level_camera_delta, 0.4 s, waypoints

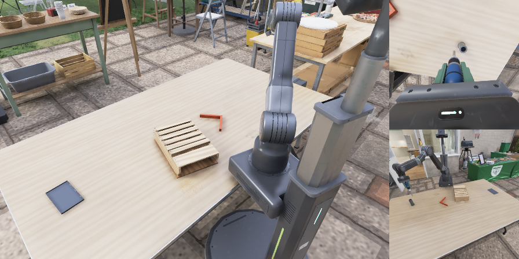R 471 597 1404, -1 100 0, 51 1 86, 32. Base. Camera 1645, 0 61 79, 100 0 0

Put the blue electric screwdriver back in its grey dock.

R532531536500506500468
